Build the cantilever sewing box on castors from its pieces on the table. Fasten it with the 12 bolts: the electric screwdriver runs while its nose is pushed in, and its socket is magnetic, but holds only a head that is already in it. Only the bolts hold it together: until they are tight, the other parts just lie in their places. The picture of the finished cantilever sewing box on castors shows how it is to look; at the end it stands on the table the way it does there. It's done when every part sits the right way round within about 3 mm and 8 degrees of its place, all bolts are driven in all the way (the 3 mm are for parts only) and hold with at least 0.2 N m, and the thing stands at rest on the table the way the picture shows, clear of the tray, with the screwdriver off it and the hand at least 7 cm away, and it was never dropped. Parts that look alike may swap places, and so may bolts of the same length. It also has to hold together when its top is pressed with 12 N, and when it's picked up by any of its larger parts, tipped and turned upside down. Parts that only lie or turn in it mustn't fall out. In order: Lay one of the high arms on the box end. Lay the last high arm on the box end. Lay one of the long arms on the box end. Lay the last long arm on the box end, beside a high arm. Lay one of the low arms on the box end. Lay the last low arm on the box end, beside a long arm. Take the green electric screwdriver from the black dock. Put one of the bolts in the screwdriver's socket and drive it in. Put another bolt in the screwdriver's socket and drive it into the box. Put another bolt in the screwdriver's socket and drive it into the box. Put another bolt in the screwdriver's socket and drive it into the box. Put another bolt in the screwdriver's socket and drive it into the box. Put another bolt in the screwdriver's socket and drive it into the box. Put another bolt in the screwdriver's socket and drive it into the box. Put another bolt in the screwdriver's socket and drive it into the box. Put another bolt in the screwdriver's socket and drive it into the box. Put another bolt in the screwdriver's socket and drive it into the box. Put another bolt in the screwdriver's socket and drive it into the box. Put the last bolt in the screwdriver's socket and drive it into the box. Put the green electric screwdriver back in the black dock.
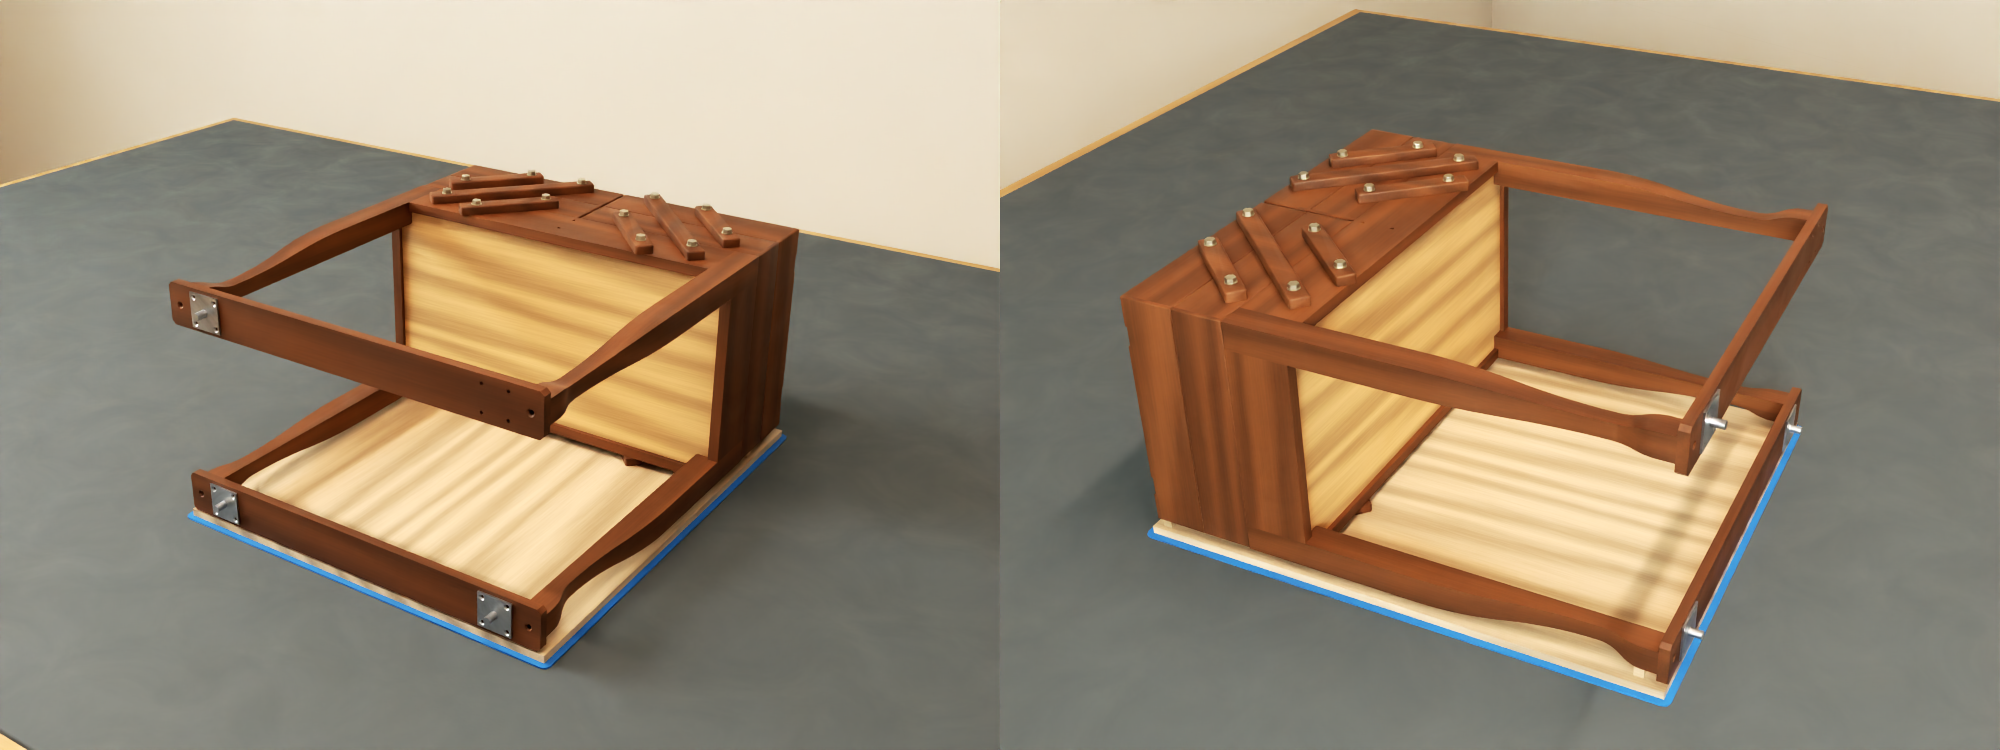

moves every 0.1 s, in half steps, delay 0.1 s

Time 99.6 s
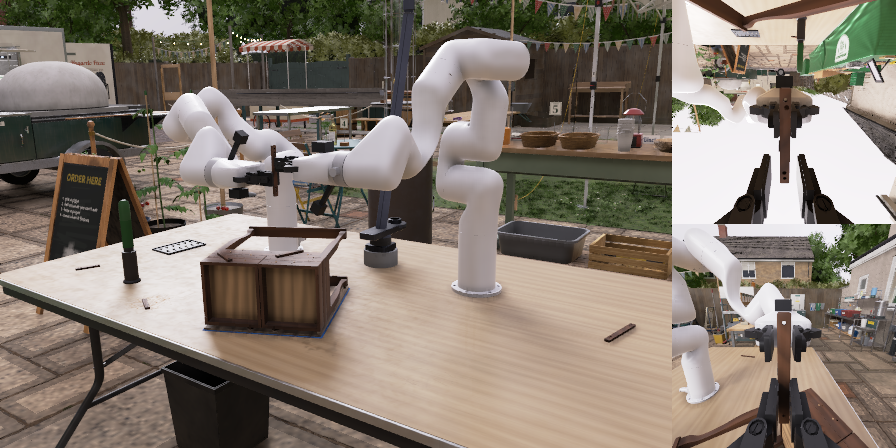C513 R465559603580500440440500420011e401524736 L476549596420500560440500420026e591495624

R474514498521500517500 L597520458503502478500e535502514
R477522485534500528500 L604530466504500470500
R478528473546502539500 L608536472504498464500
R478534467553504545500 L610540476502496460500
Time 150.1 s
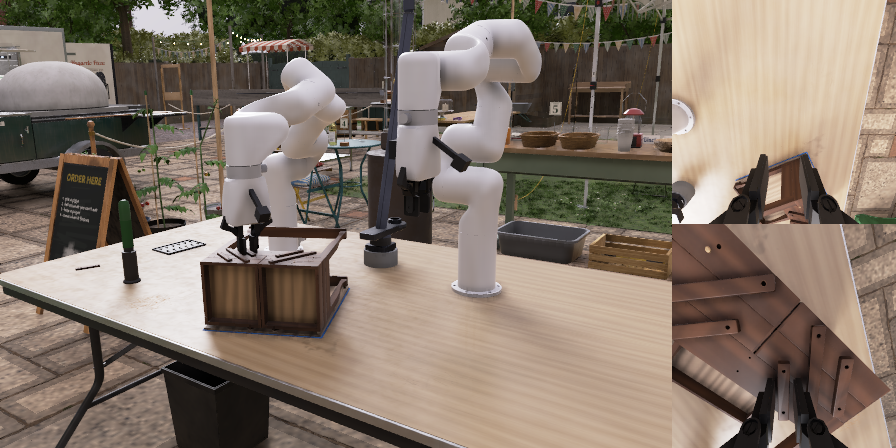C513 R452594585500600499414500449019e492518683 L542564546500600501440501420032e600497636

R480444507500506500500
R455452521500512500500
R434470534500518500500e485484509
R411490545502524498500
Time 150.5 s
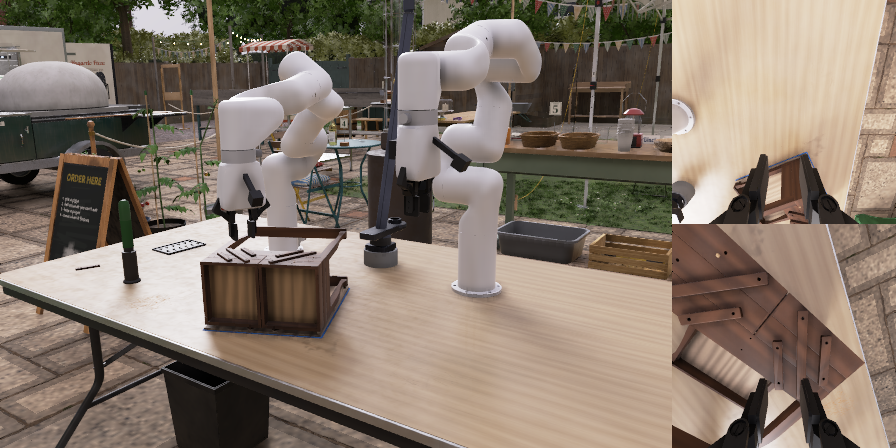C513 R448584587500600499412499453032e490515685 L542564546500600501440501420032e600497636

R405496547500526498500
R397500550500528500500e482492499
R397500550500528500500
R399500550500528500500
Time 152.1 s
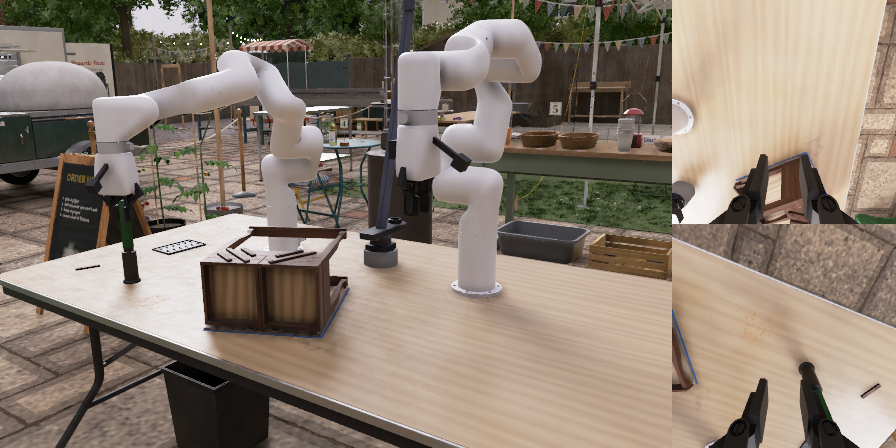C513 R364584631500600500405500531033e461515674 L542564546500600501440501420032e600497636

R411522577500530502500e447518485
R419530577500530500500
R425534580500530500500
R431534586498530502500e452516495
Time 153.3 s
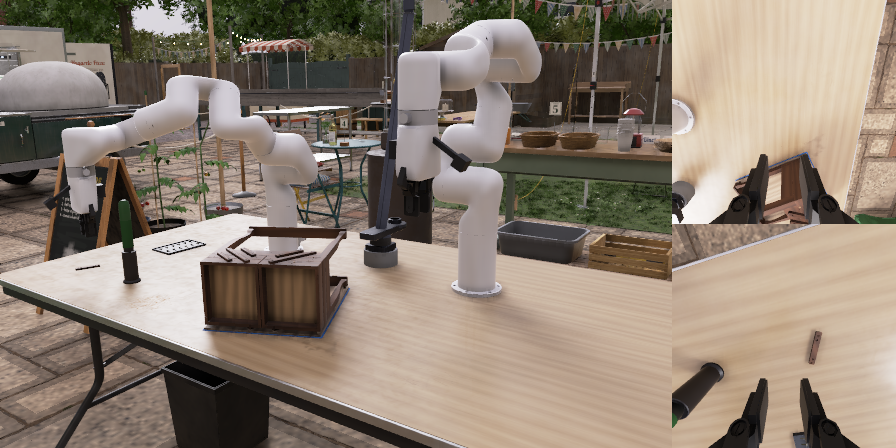C513 R322606681500600500440500580033e426527672 L542564546500600501440501420032e600497636

R476566537500512502500
R489560517500506500500
R496546504
R496522500
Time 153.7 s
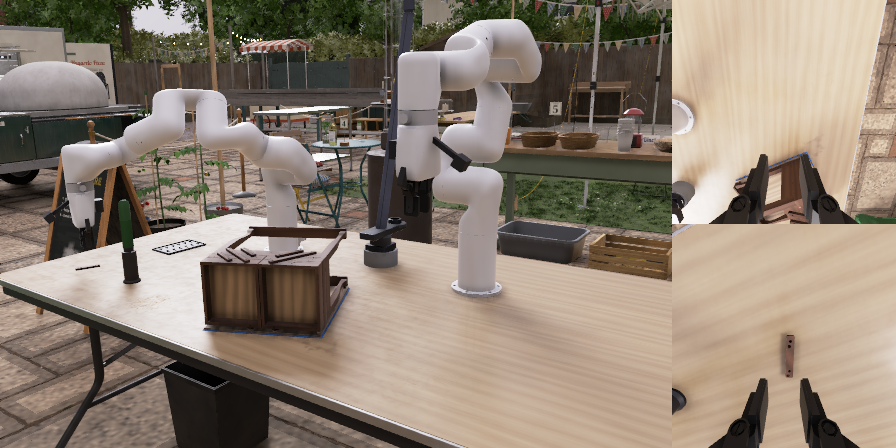C513 R317619691500600500449500586033e418534672 L542564546500600501440501420032e600497636

hold
R500500500
hold
hold
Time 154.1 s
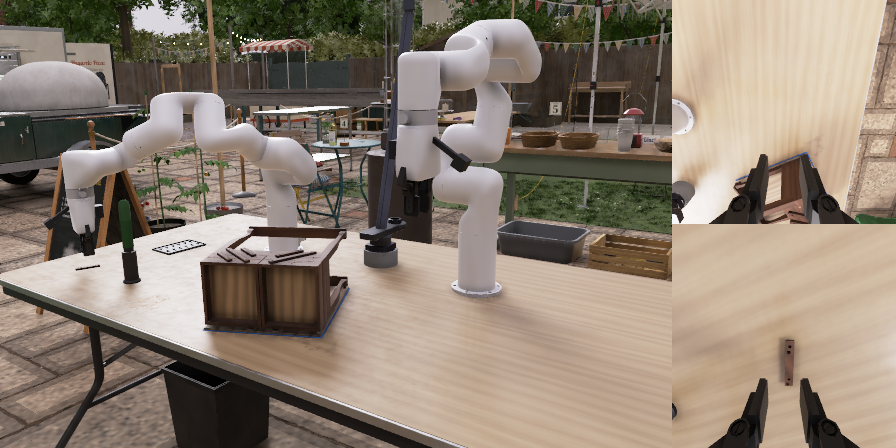C513 R316622691500600500449500586033e417535672 L542564546500600501440501420032e600497636

hold
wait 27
R500500500500500500494
R494506500
R486516497
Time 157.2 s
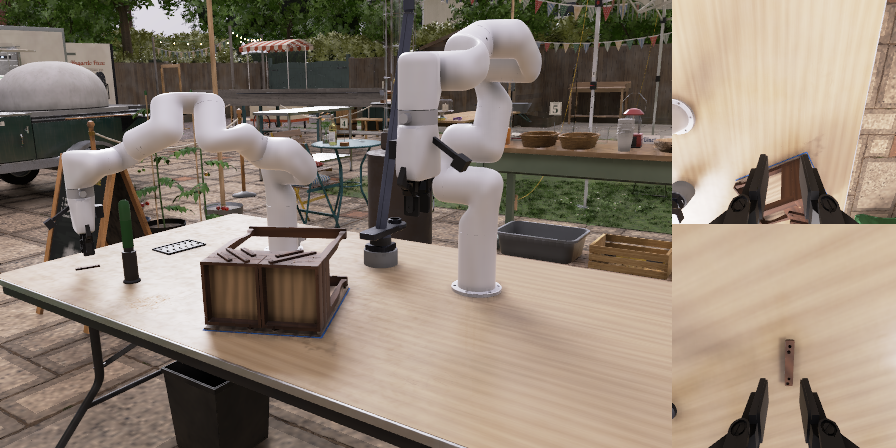C513 R316622691500600500449500586029e417535672 L542564546500600501440501420032e600497636

R476532495500502500500
R471544490e474538500
R476544493
R488534495
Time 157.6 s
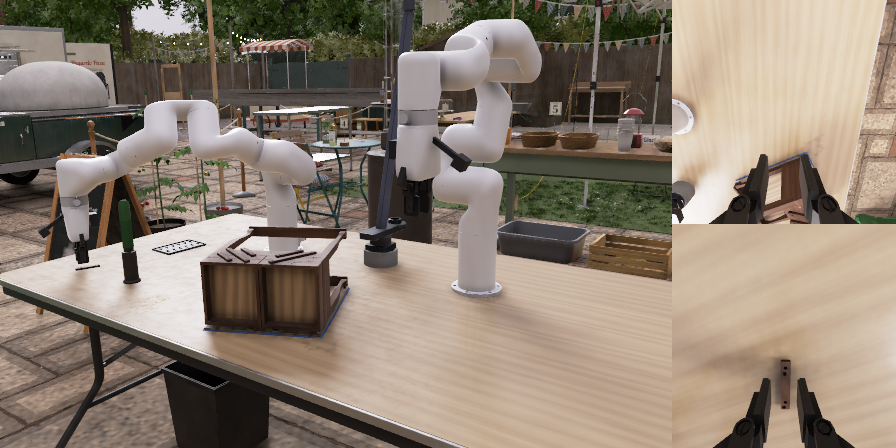C513 R311629690500600500450500586027e413540673 L542564546500600501440501420032e600497636

R496520500
R500512500500500502500
R500504502
R500504500
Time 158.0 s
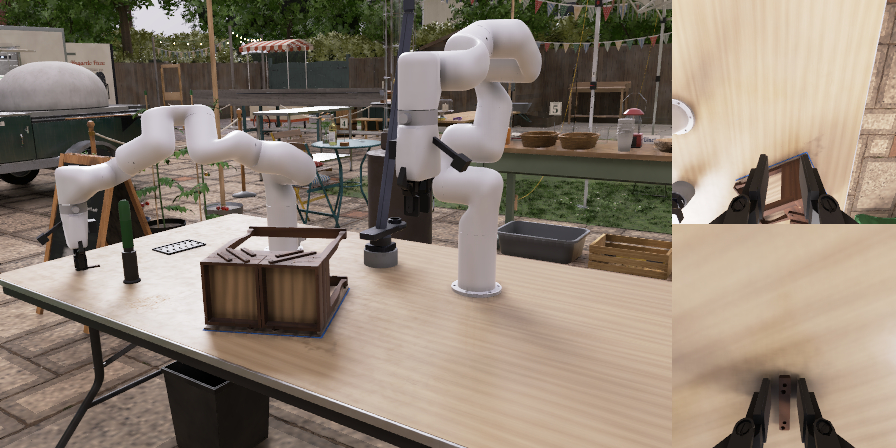C513 R310633689499600500450500586027e411543673 L542564546500600501440501420032e600497636

hold
hold
hold
R500500500500500500474
hold
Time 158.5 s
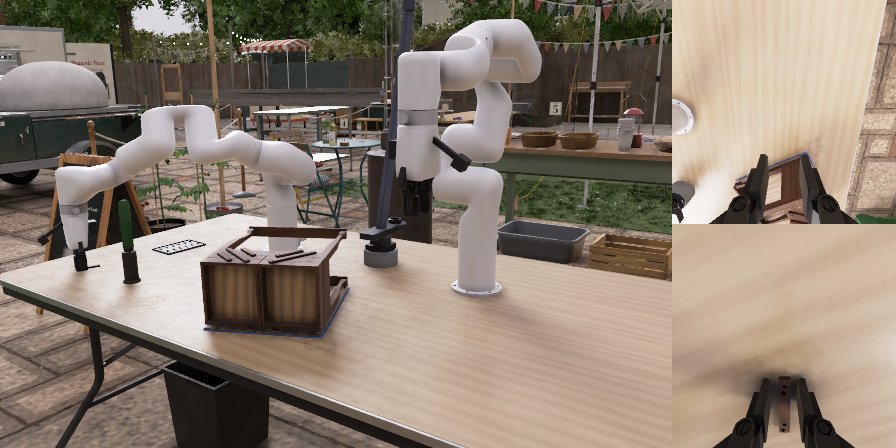C513 R310633689499600500450500586027e411543672 L542564546500600501440501420032e600497636

hold
hold
hold
hold
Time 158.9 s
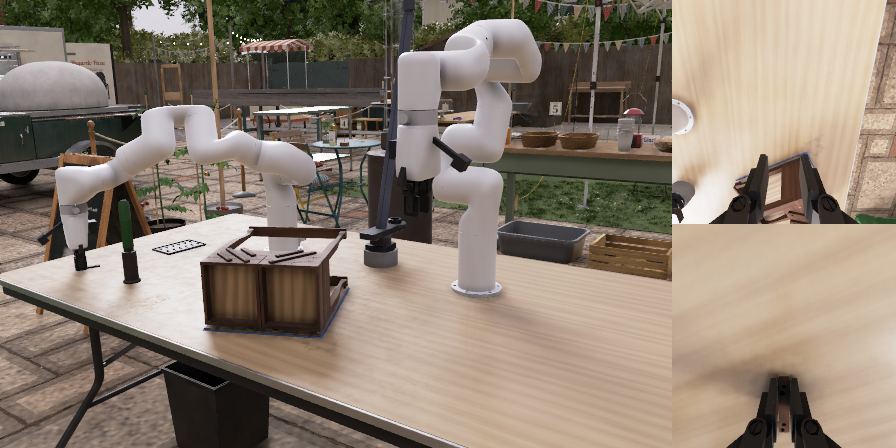C513 R310633689499600500450500586011e411543672 L542564546500600501440501420032e600497636

hold
hold
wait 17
R500492500 L494500504502500502500
R502480500 L488500507506500506500
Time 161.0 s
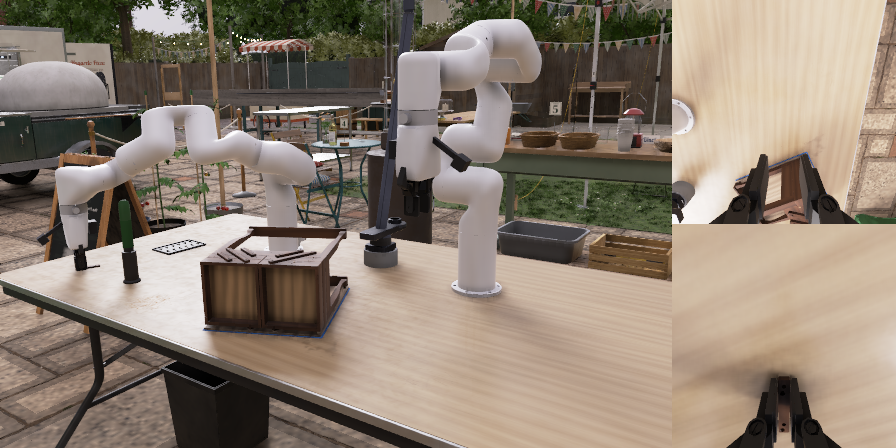C513 R310633689499600500450500586011e411543672 L542564546500600501440501420032e600497636

R506454498498498498500 L473498518511500515500
R516432495498494496500 L460496530517500523500
R535416490494486492500e528452508 L441494543524500533500
R561420482489478485500 L431494552532500542500
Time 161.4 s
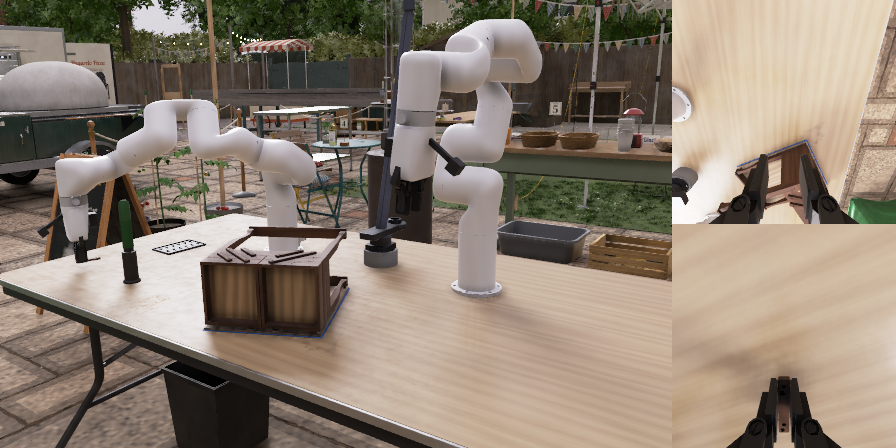C513 R312625689500600499448501586011e413538673 L537564550491599508439501420032e601497635

R579426483485472483500 L418494561537500548500
R587426479483470481500e545436521 L412494567539500550500
R592428475481470481500 L412492567539500552500
R592430475479468481500 L410492567539500554500
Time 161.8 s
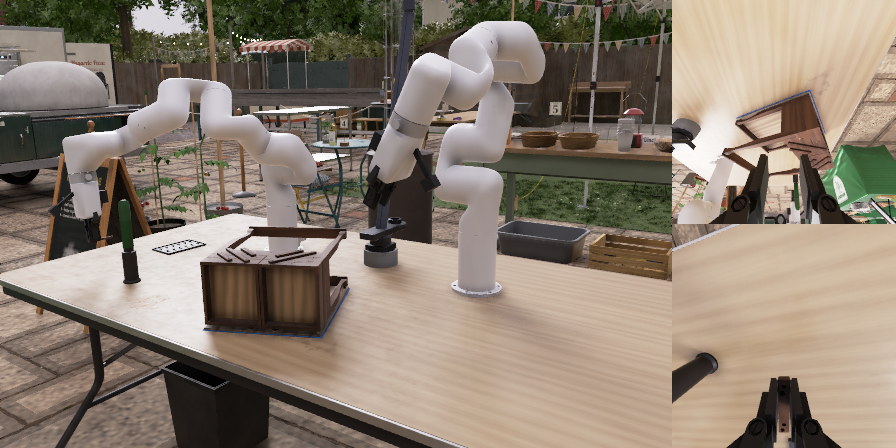C513 R326609685511599490434514574011e422525676 L521562562461587531439501421032e602497633

R589428479477468483500e542444537 L412490565541498554500
R589430479477470483500 L412490567541500554500
R591426477477470483500 L412488567541500556500
R587428479477470485500 L412490565539498554500
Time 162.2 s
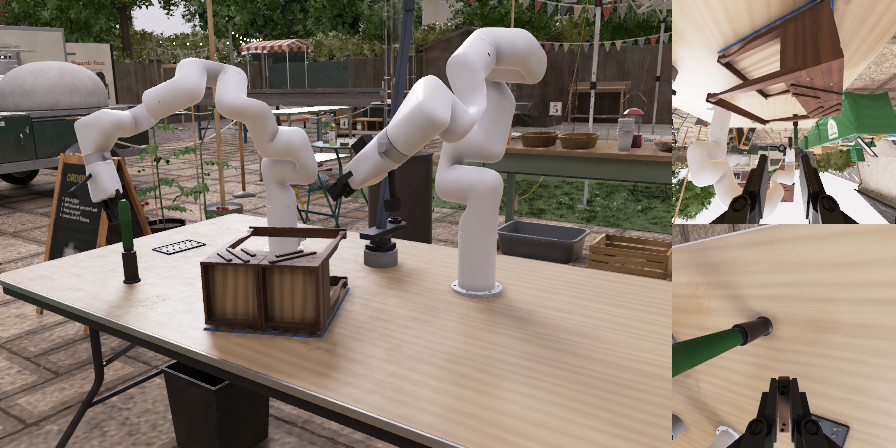C513 R345594680525594479423533554011e432513683 L503560575434555551439500421032e601496629

R587428477475470487500e541456556 L414490563539498552500
R589430477473472486500 L418490563537498548500
R587430477473472486500 L429494556528498538500
R587426477473472488500e539464588 L435496550517498525500
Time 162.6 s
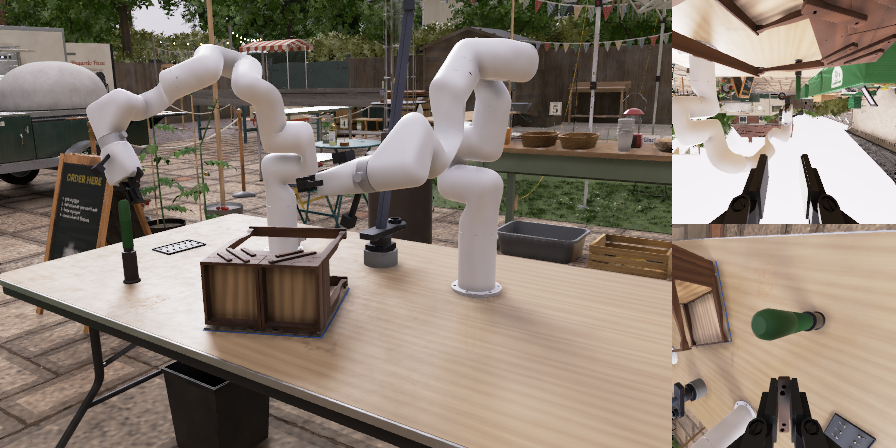C513 R363580676539587469417547530011e442503696 L486558588421514560439500421032e593496622

R590430475471474488500e540474570 L450498535509498515500
R592434475469474488500 L466500526
R596436468467474488500 L483502513
R597438460465474490500
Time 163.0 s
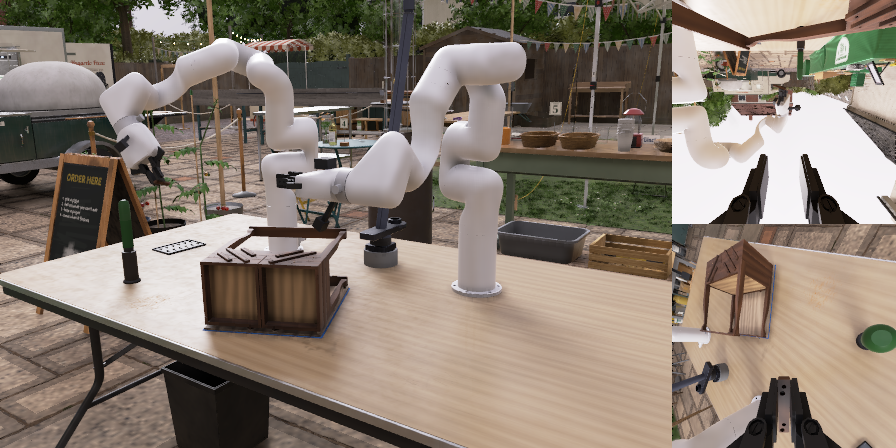C513 R380566671551577461418557504011e451498707 L475557596420499561439499420032e587496619

R597446456463476490500 L498500502
R595456447463476490500
R596466439462478492500
R594472435460480494500 L500500500
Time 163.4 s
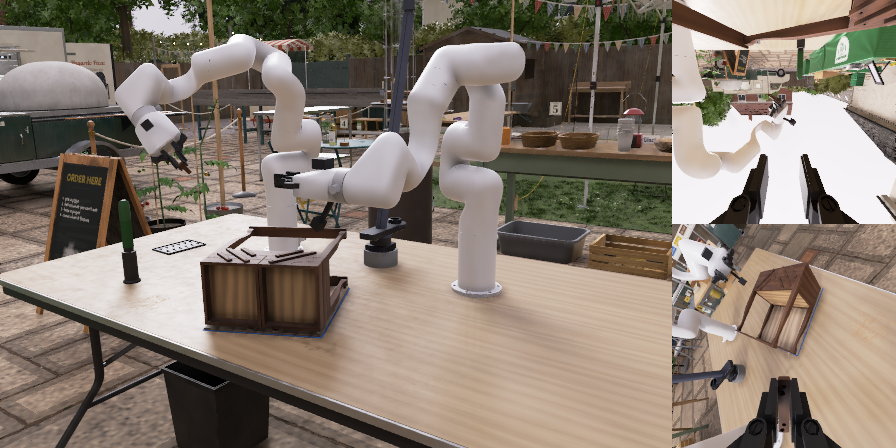C513 R400555662562563453422558476011e462500699 L474557597420499560440499420032e587496619

R588480431460482494500
R589486425460482494500
R587492423460484496500e548512501
R585494421460488496500
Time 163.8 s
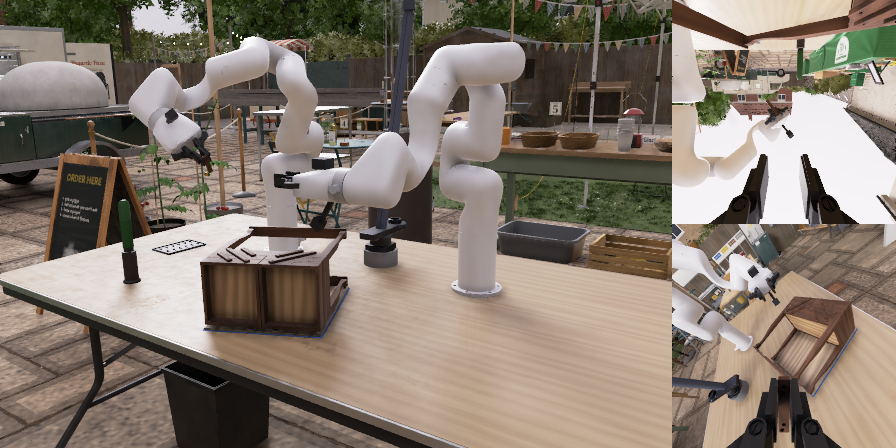C513 R418551647571547447430551451011e473503695 L474557597420499560440499420032e587496619

R581496425460490496500
R585500421460490498500
R585500421460492498500
R583500423460494498500
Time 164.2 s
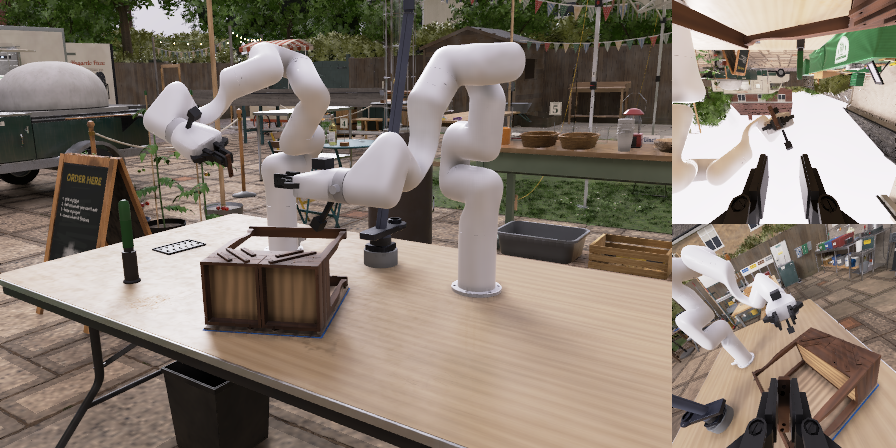C513 R436550631577530443436536432011e483506696 L474557597420499560440499420032e587496619

R583498423458496498500
R583498423460496498500
R578498428462498498500
R568498438466500498500
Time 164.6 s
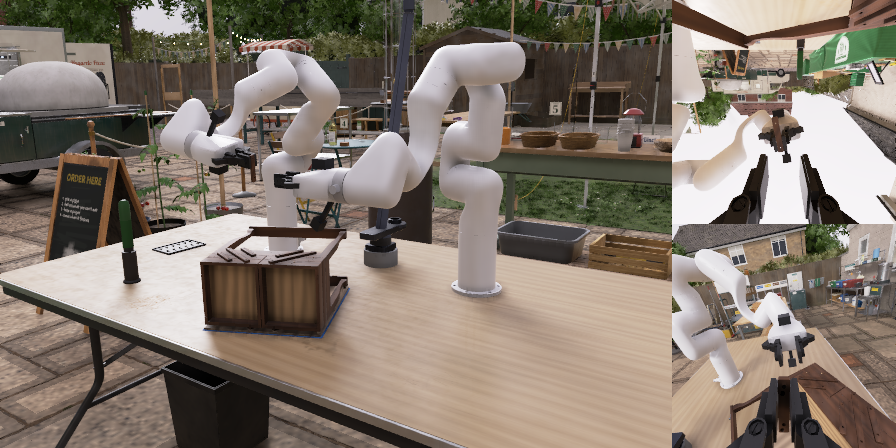C513 R453550615580512442440516421011e489508698 L474557597420499560440499420032e587496619

R551500453474502498500
R534502468484502499500
R515502483492502500500e498496508
hold
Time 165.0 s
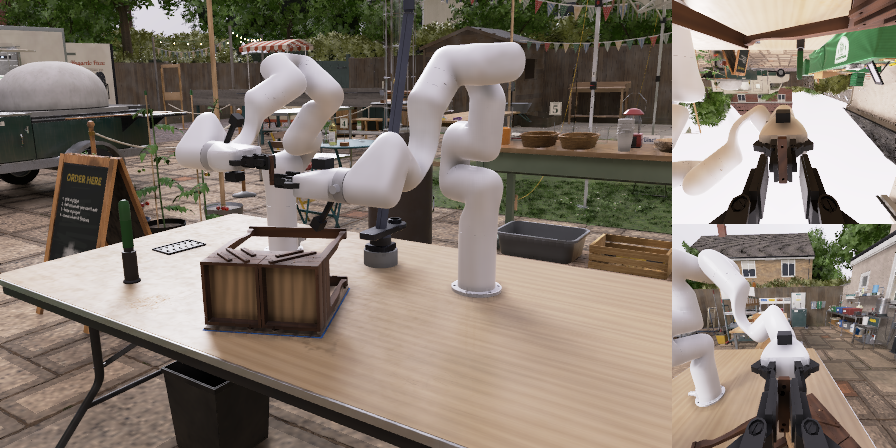C513 R463549605581501441441502420011e491508700 L474557597420499560440499420032e587496619

hold
R500500500
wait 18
L500500500500500500490
L496500502
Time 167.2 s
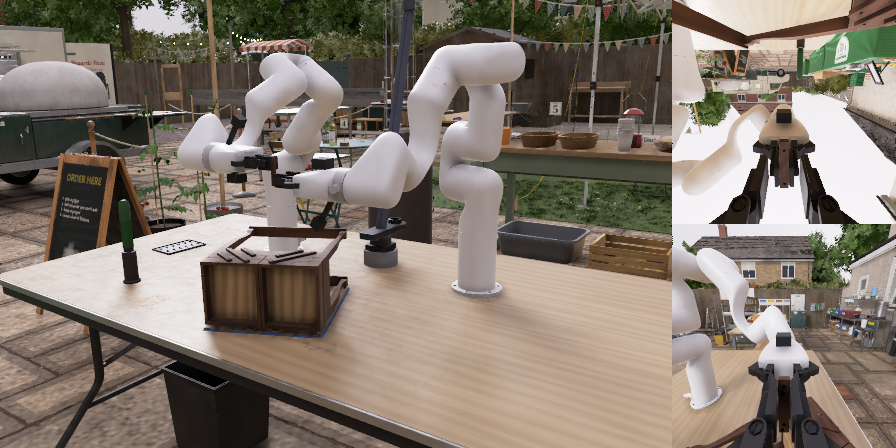C513 R464550604580500441441501420011e491507700 L474557597420499560440499420032e587496619

L492502506
L485504513
L481504515
L481502513
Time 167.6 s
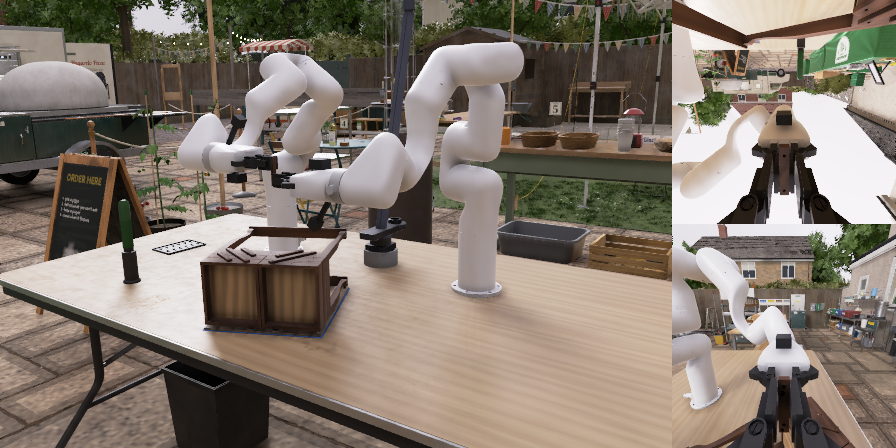C513 R464550604580500441441501420011e491507700 L472558599420499561439499420022e586496619

L483502509
L490502507
L496500504
hold
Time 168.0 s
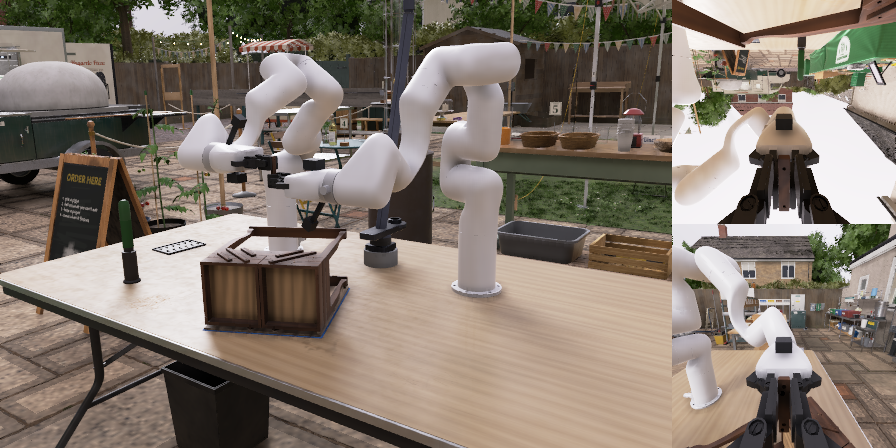C513 R464550604580500441441501420011e491507700 L469558601420499560440499420022e585496619

L500498500500500500478
hold
hold
hold
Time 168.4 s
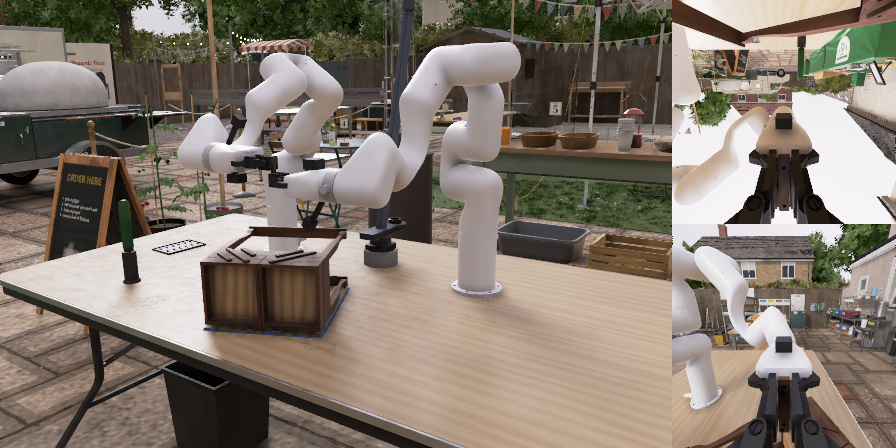C513 R464550604580500441441501420011e491507700 L469558601420499560440499420011e585496619

hold
hold
hold
hold
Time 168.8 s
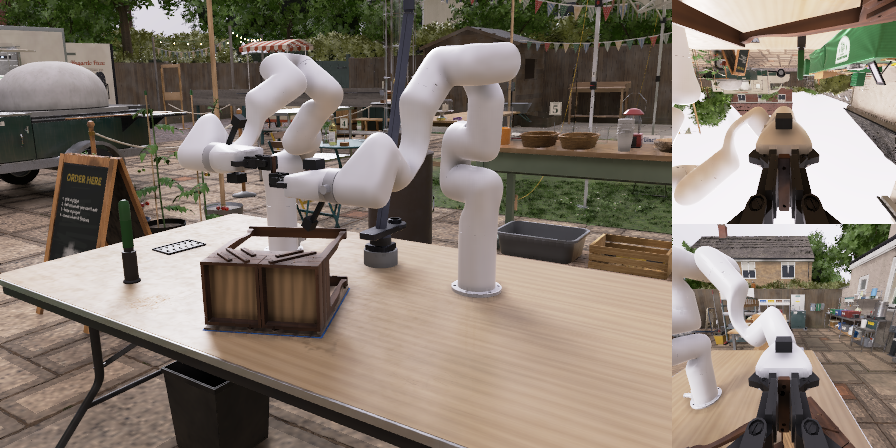C513 R464550604580500441441501420011e491507700 L469558601420499560440499420011e585496619

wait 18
R500500500500500500515
hold
hold
hold
hold
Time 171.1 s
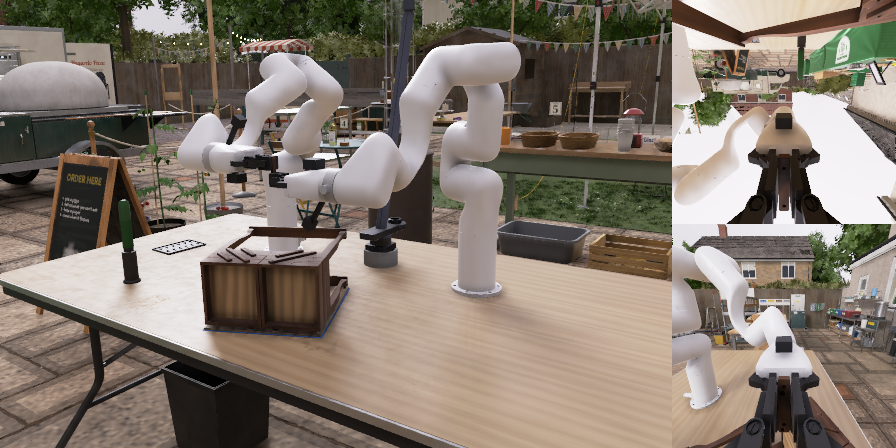C513 R464550604580500441441501420019e491507700 L469558601420499560440499420011e585496619

hold
R498500502
R490500507
R477500517 L502500498
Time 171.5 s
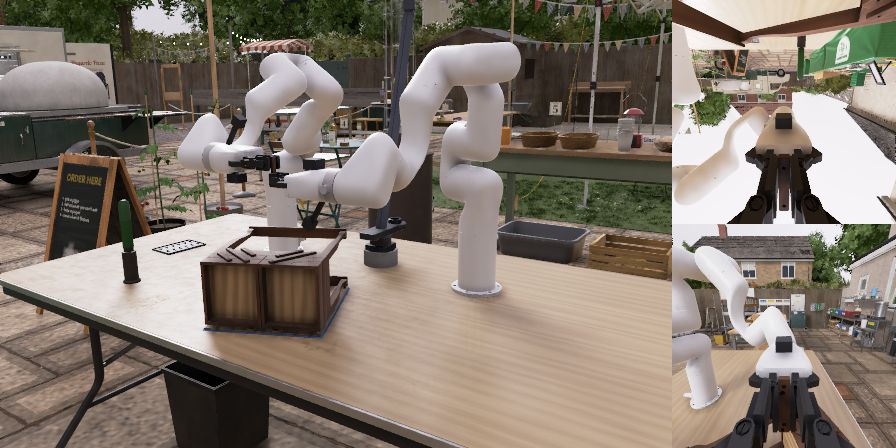C513 R464550604580500441441501420026e491507700 L469558601420499560440499420011e585496619

R456498533 L510502493
R437498548500502500532 L519502485500500496500
R417498557500506500500 L525506475501500484500
R412500563500508500500 L526512471502500468500
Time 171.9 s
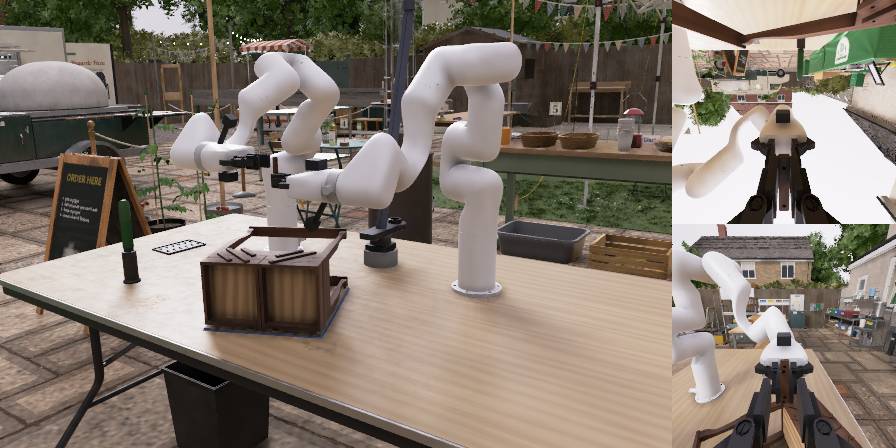C513 R456549610580500440440500420026e487506699 L471558599420500560440500420011e585496619

R408500565502512502500 L522522469501496450500
R408500563502514502500 L518526471502492436500
R404500565502516502500 L518528467500488426500
R402500564502516502500 L518530465498482424500
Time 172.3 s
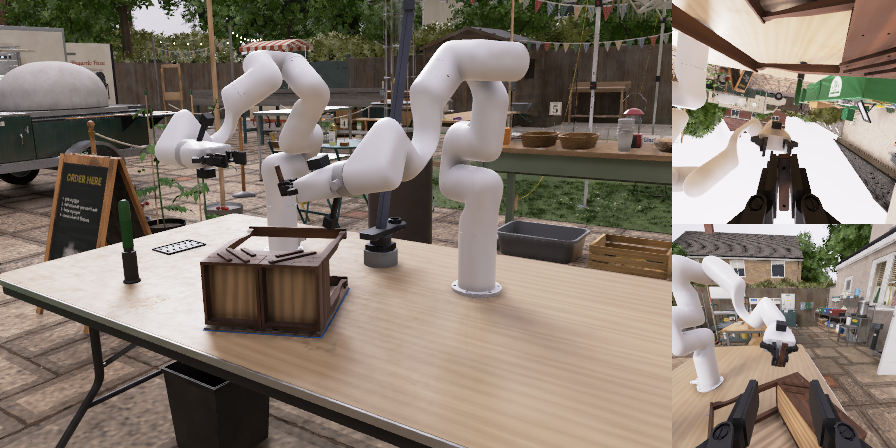C513 R438549623574501433433500426055e479504697 L476562593423524559445520419011e590496622

R408500563504516502500 L518530465496478428500
R408500563504516502500 L518530465496472430500
R408500563502516504500e440480531 L516528463492468429500
R406504565502516502500 L516530465490464431500
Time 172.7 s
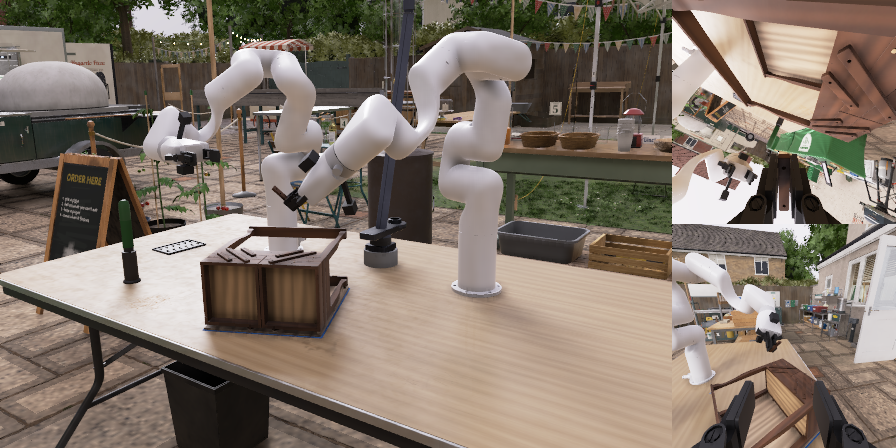C513 R418550636566503425425501434058e468501698 L479569586437562547475542413011e592496624

R406508565504518502500 L518530465486460433500
R410512561504518502500 L520530465484458437500
R408520561504518502500 L520530467480456437500
R414530559504518502500 L520532467479456443500
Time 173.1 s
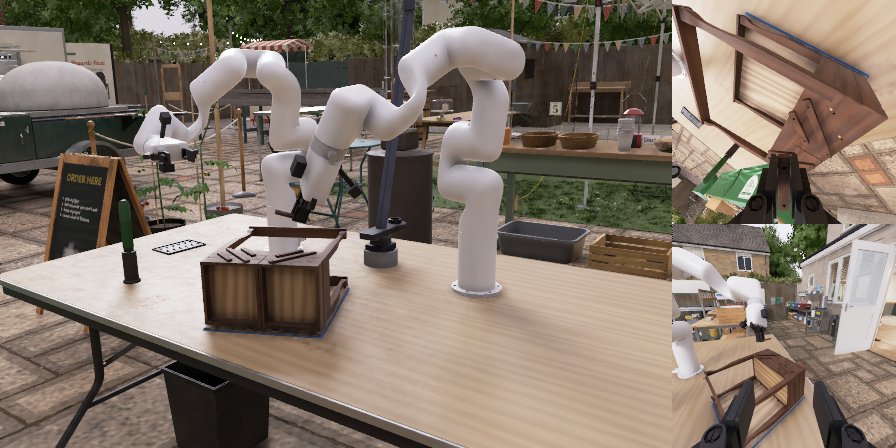C513 R399551650555505417417501445058e455497708 L483574578463589526520535408011e589496624

R414540559504520502500 L518534471477460451500
R417548557504520502500e446510601 L517542475478466459500
R421556553504518502500 L511552487484476473500
R423562552506518502500 L506556494491488485500
